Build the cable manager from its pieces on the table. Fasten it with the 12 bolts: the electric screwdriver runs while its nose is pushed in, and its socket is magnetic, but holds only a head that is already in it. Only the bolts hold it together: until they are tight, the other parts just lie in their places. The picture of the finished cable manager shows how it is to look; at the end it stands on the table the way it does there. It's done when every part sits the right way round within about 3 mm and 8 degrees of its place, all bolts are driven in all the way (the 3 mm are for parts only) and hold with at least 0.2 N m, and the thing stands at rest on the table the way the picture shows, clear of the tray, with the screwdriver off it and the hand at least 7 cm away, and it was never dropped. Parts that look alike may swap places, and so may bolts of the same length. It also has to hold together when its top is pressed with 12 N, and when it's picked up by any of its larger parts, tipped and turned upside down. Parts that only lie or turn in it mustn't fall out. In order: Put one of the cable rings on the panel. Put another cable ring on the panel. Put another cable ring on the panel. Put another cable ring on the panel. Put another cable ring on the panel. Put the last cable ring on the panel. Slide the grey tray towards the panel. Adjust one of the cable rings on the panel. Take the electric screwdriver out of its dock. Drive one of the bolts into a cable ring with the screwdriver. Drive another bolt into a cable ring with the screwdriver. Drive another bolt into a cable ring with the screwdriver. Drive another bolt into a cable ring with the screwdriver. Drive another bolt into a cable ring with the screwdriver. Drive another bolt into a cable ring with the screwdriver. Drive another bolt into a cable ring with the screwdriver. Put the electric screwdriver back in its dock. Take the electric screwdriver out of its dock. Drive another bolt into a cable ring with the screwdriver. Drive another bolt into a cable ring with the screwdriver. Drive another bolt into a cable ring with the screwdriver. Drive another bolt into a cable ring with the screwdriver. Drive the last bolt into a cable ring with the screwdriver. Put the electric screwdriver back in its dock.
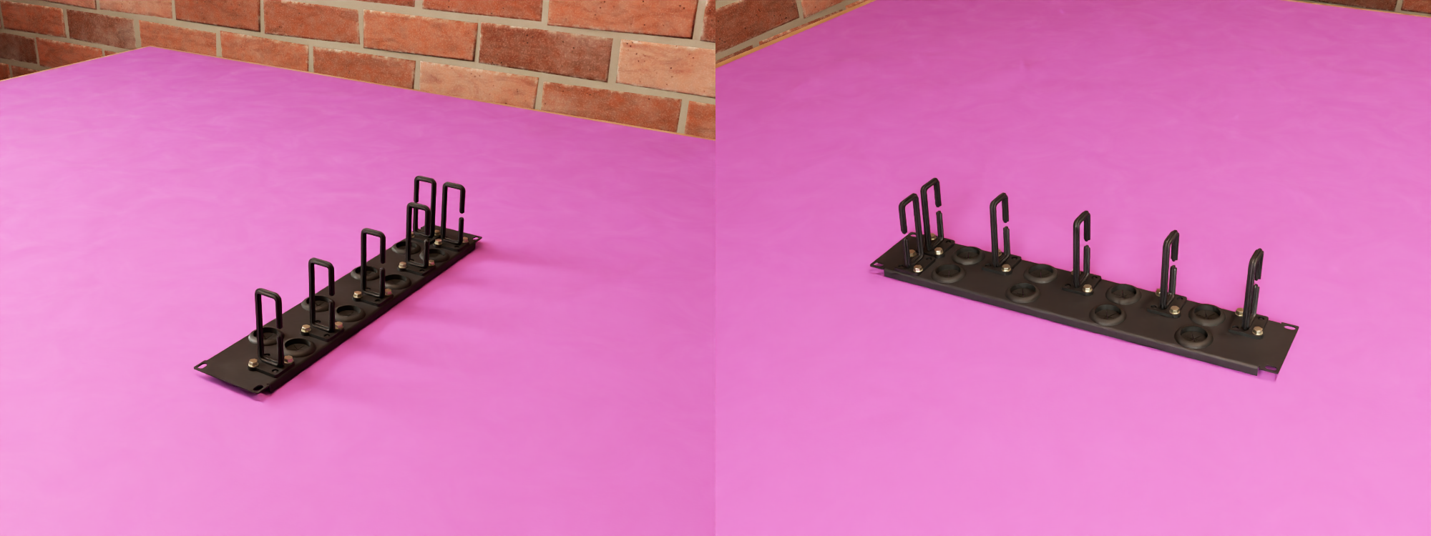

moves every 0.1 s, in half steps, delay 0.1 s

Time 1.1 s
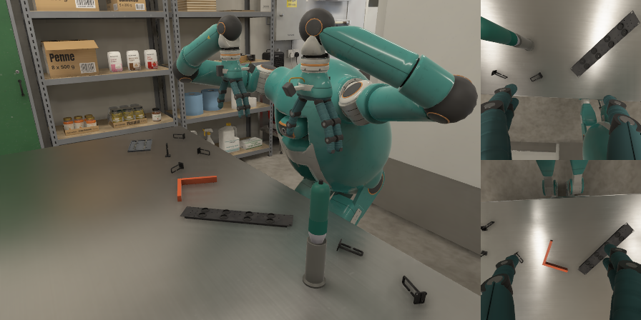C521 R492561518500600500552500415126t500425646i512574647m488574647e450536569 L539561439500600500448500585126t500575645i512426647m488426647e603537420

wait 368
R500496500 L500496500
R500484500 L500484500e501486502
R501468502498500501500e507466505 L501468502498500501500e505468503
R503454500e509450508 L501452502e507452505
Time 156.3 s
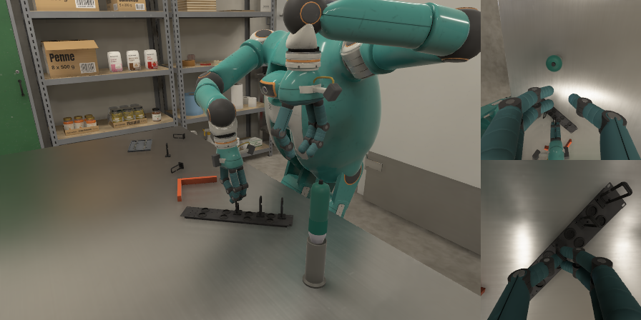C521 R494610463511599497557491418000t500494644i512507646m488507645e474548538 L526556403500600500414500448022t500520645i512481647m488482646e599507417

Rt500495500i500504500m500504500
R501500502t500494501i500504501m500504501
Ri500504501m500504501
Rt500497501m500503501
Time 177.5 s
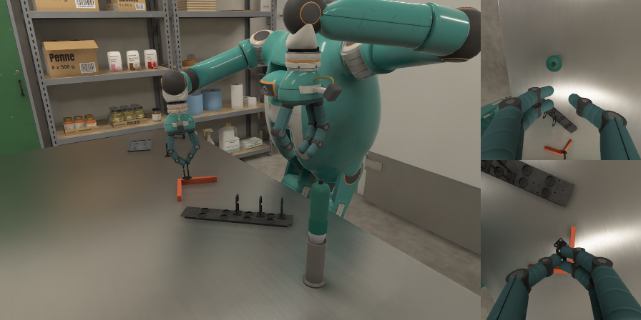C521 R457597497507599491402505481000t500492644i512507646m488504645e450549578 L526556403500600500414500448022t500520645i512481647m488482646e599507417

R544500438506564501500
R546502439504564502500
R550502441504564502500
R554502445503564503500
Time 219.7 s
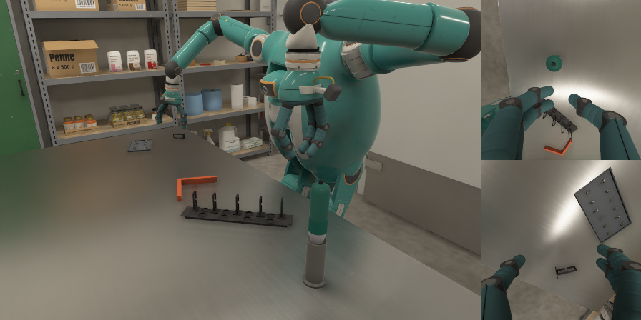C521 R421601630488599503407488535110t500436646i512562647m488563647e478499661 L526556403500600500414500448022t500520645i512481647m488482646e599507417

R477498579501492502500
R484496560503494500500
R490494542503496500500
R495496525
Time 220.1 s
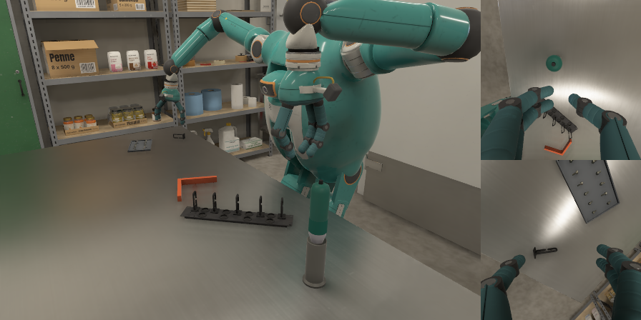C521 R416601648487599503405487529110t500436646i512562647m488563647e480496661 L526556403500600500414500448022t500520645i512481647m488482646e599507417

R498498510501498502500
hold
R500500500500500500500
hold
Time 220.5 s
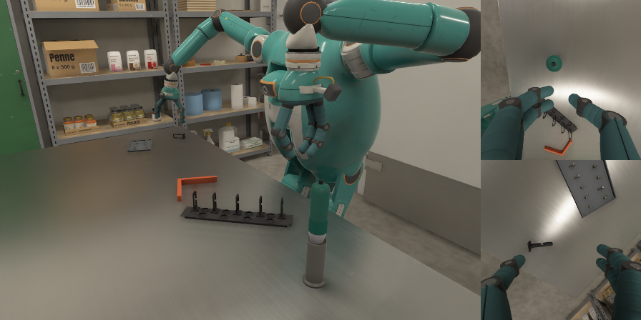C521 R415600650487599504405486528110t500436646i512562647m488563647e480495661 L527556403500600500414500448022t500520645i512481647m488482646e599507417

hold
hold
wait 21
R500504500
R501512502
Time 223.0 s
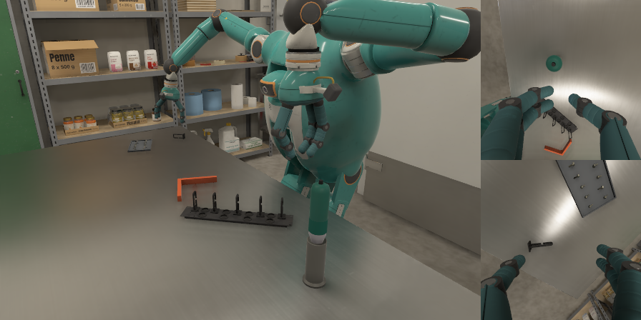C521 R415600650487599504405486528110t500436646i512562647m488563647e480495661 L526556403500600500414500448022t500520645i512481647m488482646e599507417

R501524502
R500534503
R498542501
R500544500
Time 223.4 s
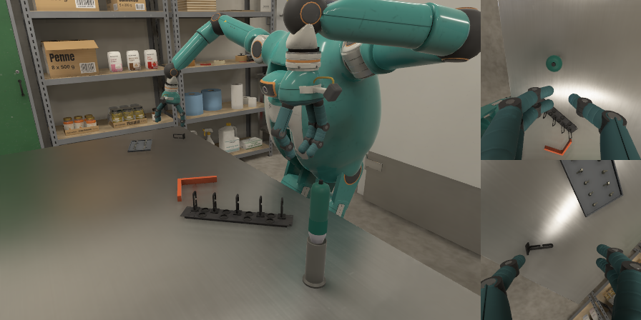C521 R415607650487599504405486529110t500436646i512562647m488563647e478501662 L526556403500600500414500448022t500520645i512481647m488482646e599507417

R500538500
R501528502
R502516499
R502508499
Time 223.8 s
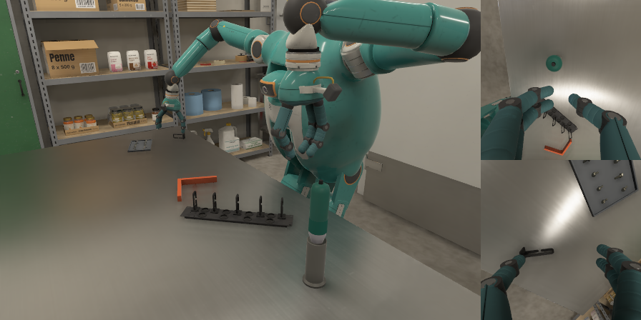C521 R415613651487599504405486528110t500436646i512562647m488563647e477506663 L526556403500600500414500448022t500520645i512481647m488482646e599507417

R503504497
R506504498
R509504498
R510506497
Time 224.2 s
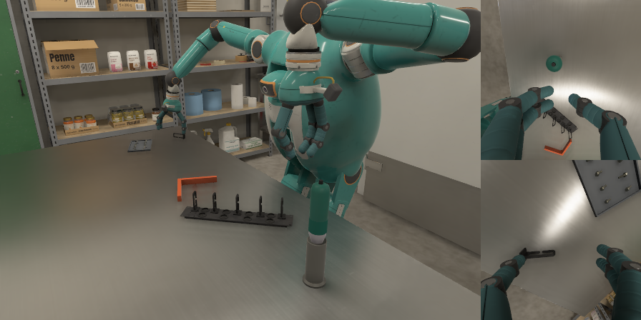C521 R416614650487599504405487528110t500436646i512562647m488563647e477506663 L527556403500600500414500448022t500520645i512481647m488482646e599507417

R512506498
R512506498
R510506500
R508504501
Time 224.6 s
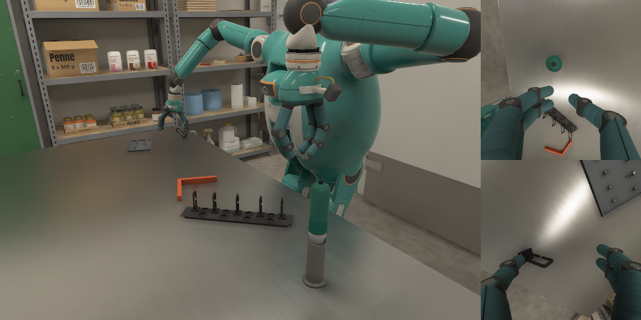C521 R419615649487599504405487528110t500435645i512562647m488563647e478505663 L526556403500600500414500448022t500520645i512481647m488482646e599507417

R508506501t500501500
R507508499
R506510498
R506510498
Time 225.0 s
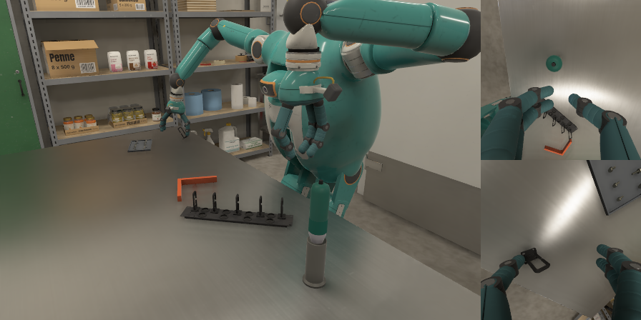C521 R421616649487599504405486529110t500436645i512562647m488563647e478505663 L527556403500600500414500448022t500520645i512481647m488482646e599507417

R506510498
R506508498
R506506498
R506506498
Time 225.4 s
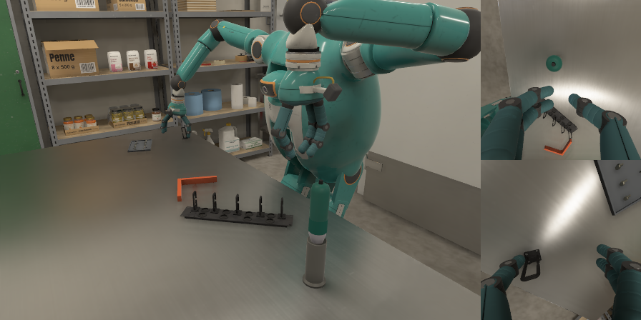C521 R422618649487599504405486528110t500436645i512562647m488563647e478506663 L526556403500600500414500448022t500520645i512481647m488482646e599507417

R506502498
R506492498
R506474498t500501500m500499500
R509454498
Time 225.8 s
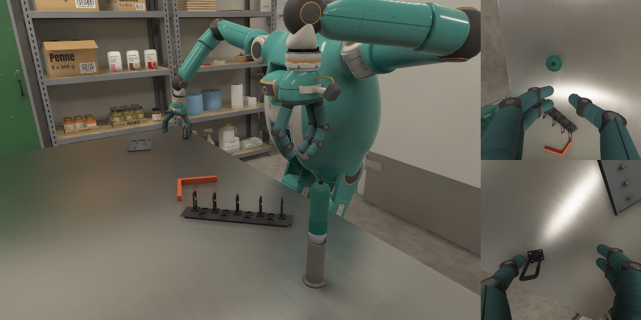C521 R423617648487599504405486528110t500436645i512562647m488563647e478505663 L526556403500600500414500448022t500520645i512481647m488482646e599507417

R510436497499496498500t500508500i500492500m500492500
R511424491499490498500t500512500i500489500m500489500
R510426487497482497500i500489500m500489500
R511436488496474495500t500507500i500489500m500489500
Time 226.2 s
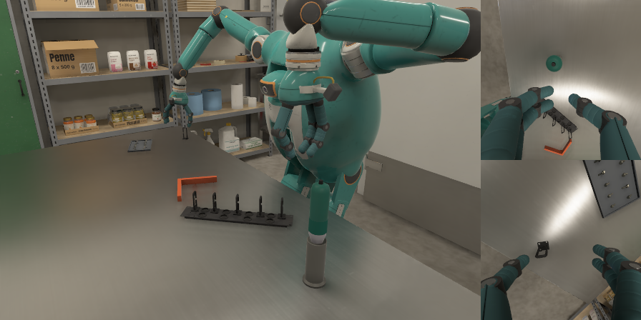C521 R425603647487599503404487524093t500445645i512554647m488555647e481492660 L527556403500600500414500448022t500520645i512481647m488482646e599507417

R513458494495464494500t500504500i500489500m500489500
R512478498495456494500t500504500i500489500m500489500
R511496501495452494500t500506500i500488500m500488500
R512510505493448495500t500508500i500488500m500488500
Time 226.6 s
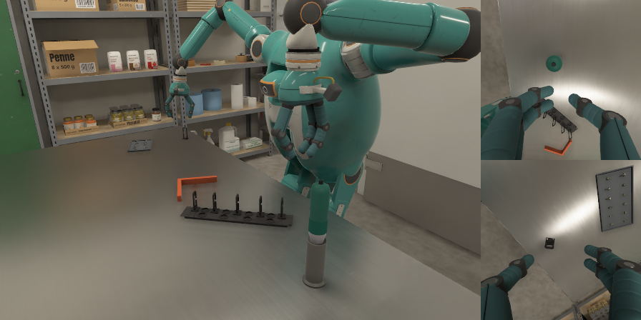C521 R428595646492600495401491492072t500451645i512540647m488540647e485484658 L527556403500600500414500448022t500520645i512481647m488482646e599507417

R515518506495448497500t500509500i500488500m500488500
R519518505496452498500t500509500i500488500m500488500
R521516503496462498500t500512500i500488500m500488500
R517512502497474500500t500512500i500489500m500489500
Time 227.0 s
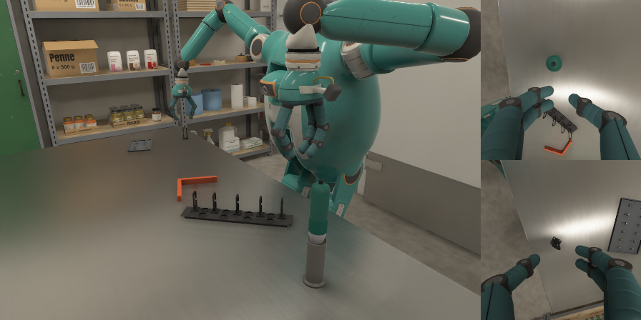C521 R432599647496599490408492461050t500461645i512528647m488528647e485486659 L526556403500600500414500448022t500520645i512481647m488482646e599507417

R510508500498484501500t500512500i500494500m500494500
Rt500512500i500496500m500496500
Rt500503499i500496499m500496499
Rt500510497i500490497m500490497
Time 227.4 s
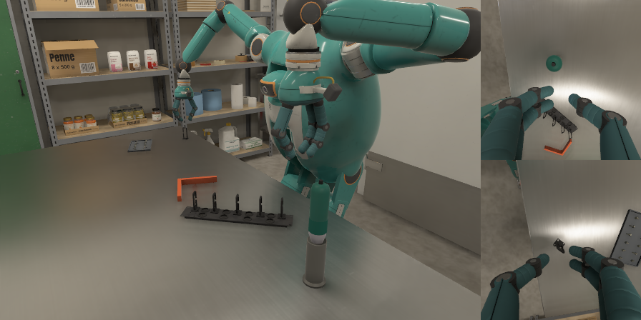C521 R433600646497599488412491453027t500475645i512520647m488520647e485487660 L527556403500600500414500448022t500520645i512481647m488482646e599507417

Rt500517493i500485494m500485494
Rt500516494i500488495m500488495
Rt500508497i500495498m500495498
Rt500491505i500512504m500512504
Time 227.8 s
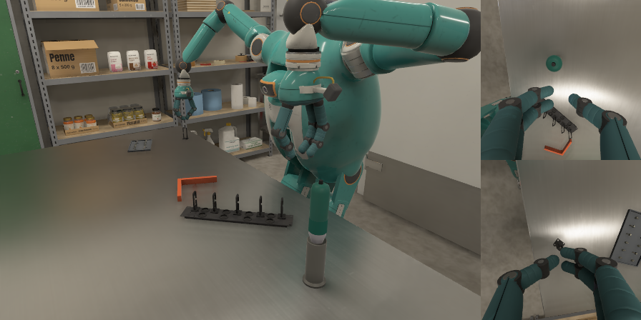C521 R433600646497599488412491453000t500490639i512506642m488506642e485487660 L527556403500600500414500448022t500520645i512481647m488482646e599507417

Rt500489506i500513505m500513505
hold
hold
hold
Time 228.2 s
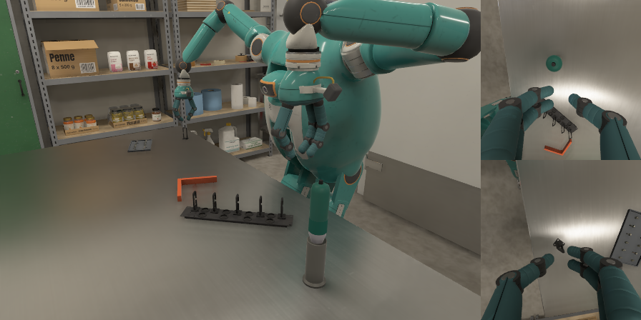C521 R433600646497599488412491453021t500480645i512518646m488519646e485487660 L526556403500600500414500448022t500520645i512481647m488482646e599507417

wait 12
R498504501
R497512503499496498500
R497524505499494498500
R494536505500492500500
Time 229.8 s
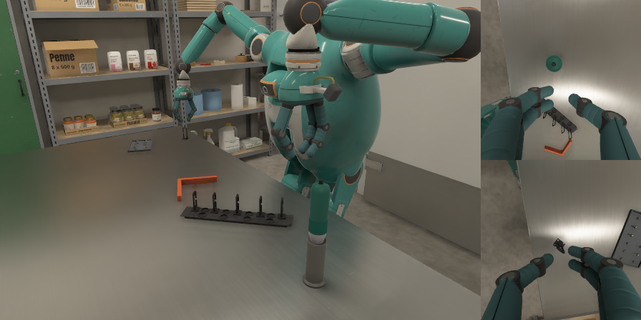C521 R433602647498599488413492451022t500480645i512519647m488519647e485488660 L527556403500600500414500448022t500520645i512481647m488482646e599507417

R494538505500492500500
R493534504500494500500
R496526501
R499518498
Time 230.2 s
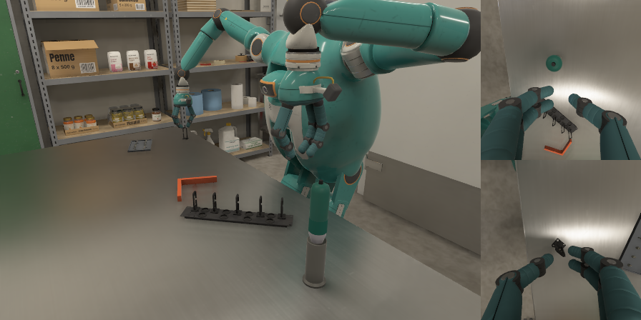C521 R432609648498599487415492447022t500480645i512519647m488519647e482494662 L526556403500600500414500448022t500520645i512481647m488482646e599507417

R502510499
R500504500
hold
Rt500504500i500495500m500495500
hold
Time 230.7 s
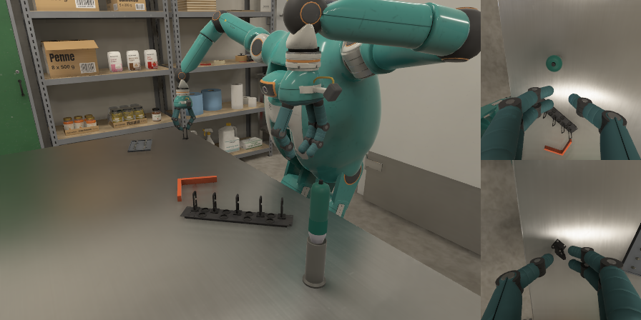C521 R432611648498599487415492447022t500480645i512519647m488519647e481496662 L527556403500600500414500448022t500520645i512481647m488482646e599507417

Rt500504500i500495500m500495500
Rt500501500i500499500m500499500
Rt500504499i500497499m500497499
Rt500505499i500496499m500496499
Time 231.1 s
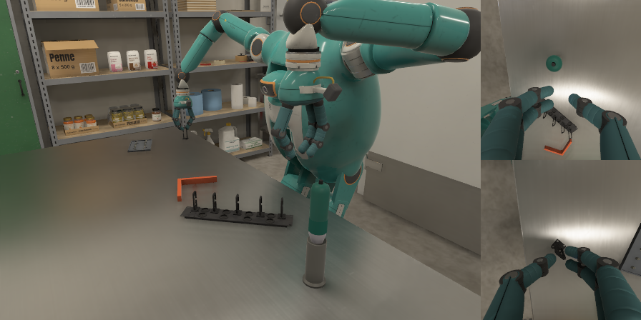C521 R432611648498599487415492447012t500484645i512514647m488514647e481496662 L526556403500600500414500448022t500520645i512481647m488482646e599507417

hold
Rt500503499i500497499
Rm500498500
Rt500502500i500498500
Rt500501500m500498500
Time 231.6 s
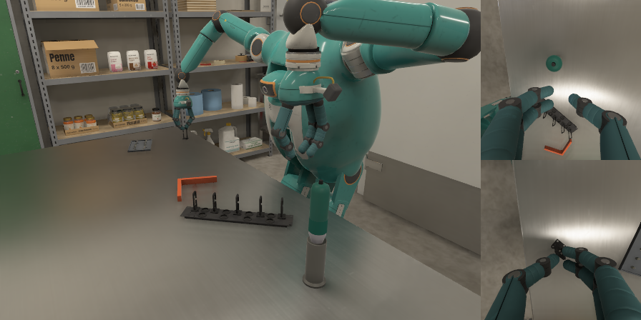C521 R432611648498599487415492447004t500489644i512510645m488510646e481496662 L526556403500600500414500448022t500520645i512481647m488482646e599507417

Rt500501500
Rt500502500i500498500m500498500
hold
hold
R500498500t500502499i500498499m500498499
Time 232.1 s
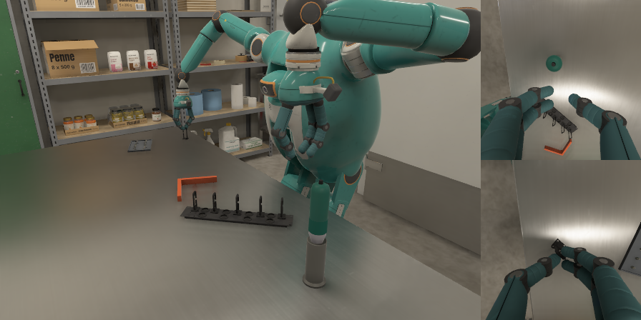C521 R432611648498599487415492447000t500491644i512508646m488508646e481496662 L526556403500600500414500448022t500520645i512481647m488482646e599507417

R500494500i500497499
R500486500
R500480500t500501500m500499500
R500478500
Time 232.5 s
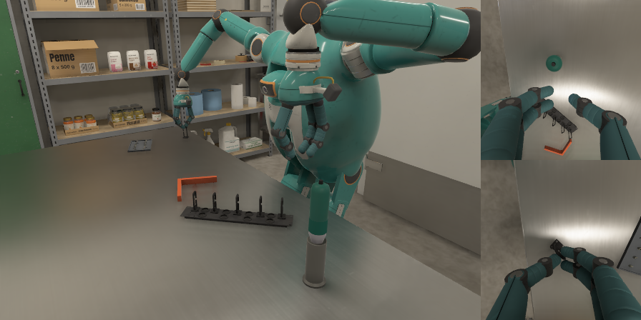C521 R432609648498599488415492447000t500492644i512508646m488506645e481495662 L526556403500600500414500448022t500520645i512481647m488482646e599507417

R500480500
R500484500t500502499
R499490498
hold
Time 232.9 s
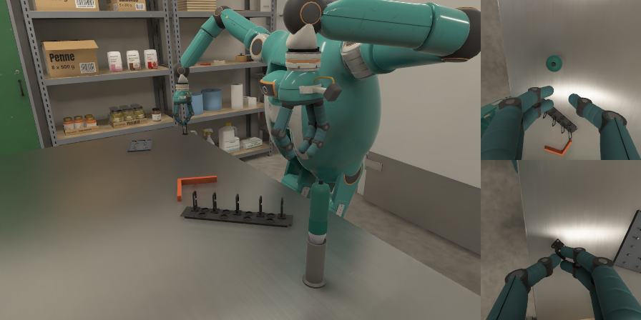C521 R432605648498599488415492447000t500492644i512508646m488506645e483492661 L526556403500600500414500448022t500520645i512481647m488482646e599507417

R500498500
hold
hold
hold
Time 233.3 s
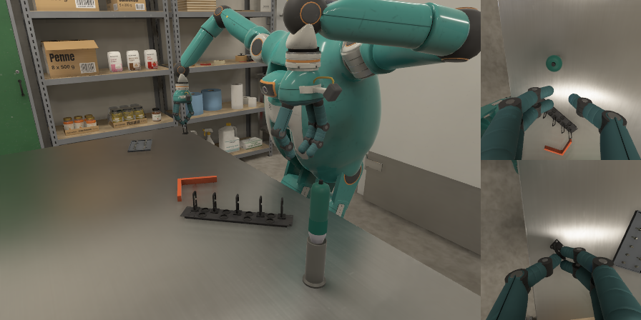C521 R432605647498599487415492447000t500492644i512508646m488506645e483492661 L526556403500600500414500448022t500520645i512481647m488482646e599507417

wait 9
Rt500501500
hold
hold
hold
Rt500502499
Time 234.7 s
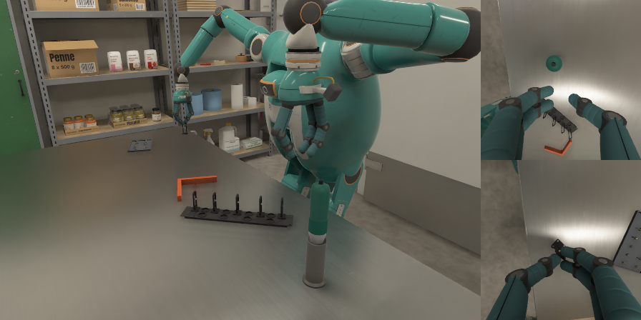C521 R432605647498599487415492447000t500492644i512508646m488506645e483492661 L526556403500600500414500448022t500520645i512481647m488482646e599507417

hold
hold
hold
hold
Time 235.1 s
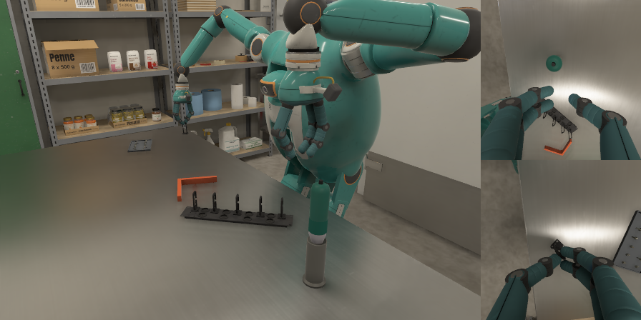C521 R432605647498599487415492447000t500492644i512508646m488506645e483492661 L526556403500600500414500448022t500520645i512481647m488482646e599507417

hold
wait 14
R502500493500498500500
R506498482
R512492464501496502500
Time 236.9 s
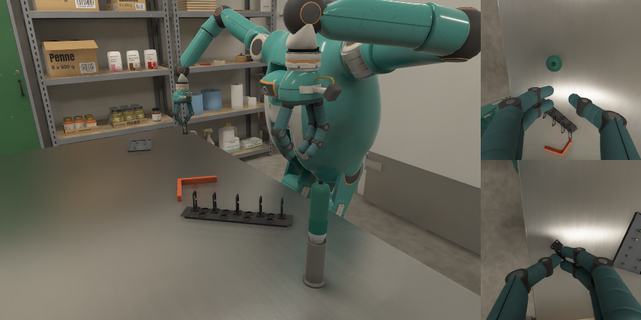C521 R432605646498599487416492446000t500492644i512508646m488506645e483491661 L526556403500600500414500448022t500520645i512481647m488482646e599507417

R520488442501492502500
R527486423500488500500
R530486413500488497500
R531486409502486499500
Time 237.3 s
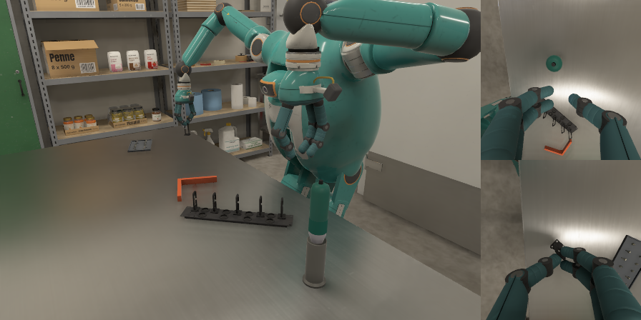C521 R437602633499599488420492441000t500492644i512508646m488506645e484489660 L527556403500600500414500448022t500520645i512481647m488482646e599507417

R532486406500486500500
R533484405500484500500
R532484404499484498500
R534486402500482497500
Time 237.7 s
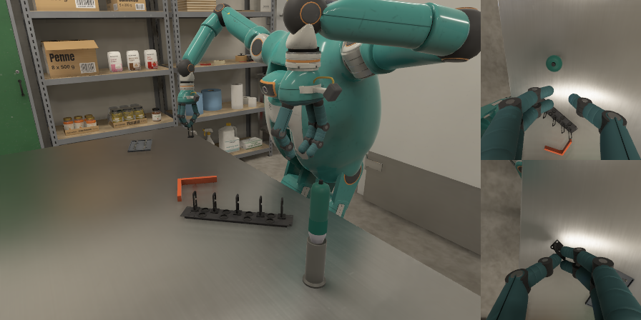C521 R444599613500599489427493432000t500492644i512508646m488506645e482490660 L527556403500600500414500448022t500520645i512481647m488482646e599507417

R533486405502480499500
R528486405500480500500
R523488406499480498500
R521490403499476498500e443594475
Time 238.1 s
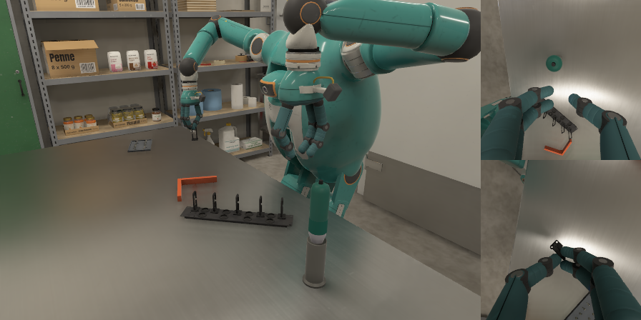C521 R450596592502599490437493423000t500492644i512508646m488506645e476502660 L527556403500600500414500448022t500520645i512481647m488482646e599507417

R518490402502474499500e437594458
R515490399500472497500
R507478398498470501500
R510498401500468497500
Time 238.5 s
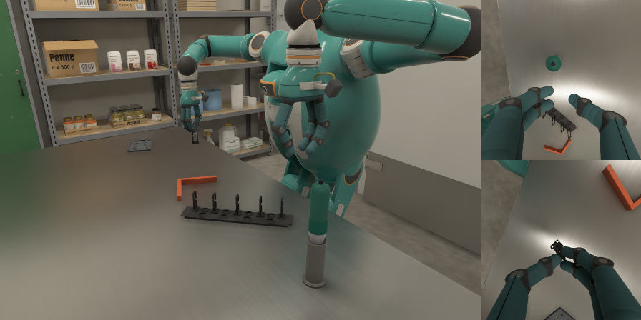C521 R454593569506599491456494410000t500492644i512508646m488506645e460526648 L527556403500600500414500448022t500520645i512481647m488482646e599507417

R500492399500468500500
R498494400499468498500
R501498401499466498500t500501500
R502500402499466498500
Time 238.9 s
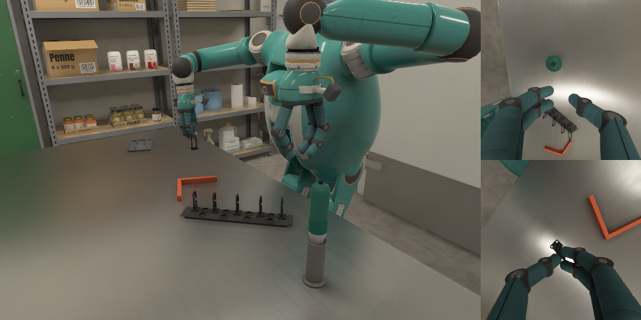C521 R454592550509599492476494403000t500492644i512508646m488506645e451536632 L526556403500600500414500448022t500520645i512481647m488482646e599507417

R502504402497466500500
R501506403497466500500
R500506402497466500500
R501506401497468500500t500502499
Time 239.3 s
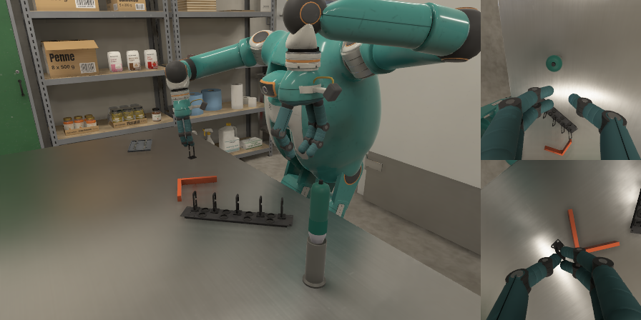C521 R454593529512599494502493400000t500492644i512508646m488506645e446542610 L526556403500600500414500448022t500520645i512481647m488482646e599507417

R505508400497470500500
R508508400497472500500
R509508397496472498500
R510508396496472498500
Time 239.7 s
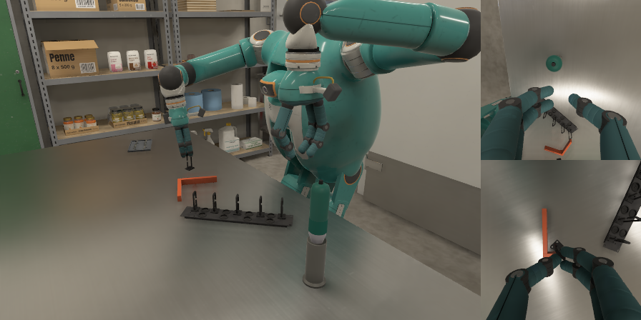C521 R456594507514599495524492403000t500492644i512508646m488506645e446544587 L526556403500600500414500448022t500520645i512481647m488482646e599507417

R513510393496472498500
R516512396497474500500
R514510400496476501500
R515510405496478501500
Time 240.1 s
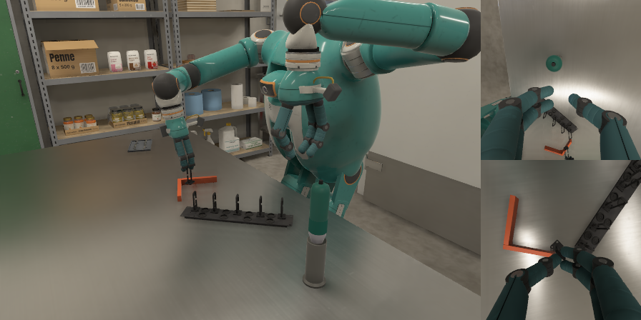C521 R459597482517599496545489411000t500492644i512508646m488506645e455542558 L526556403500600500414500448022t500520645i512481647m488482646e599507417

R516514409496480501500
R513520422497484500500
R510524440497488500500
R505530465497494500500i500497499
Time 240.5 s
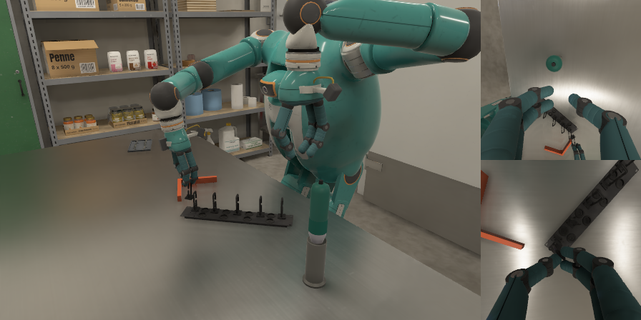C521 R462601465518598497556487418000t500493644i512507645m488506645e469539539 L527556403500600500414500448022t500520645i512481647m488482646e599507417

R500534484i500498500
R498530494498500501500
R499520496m500499500
R499510498
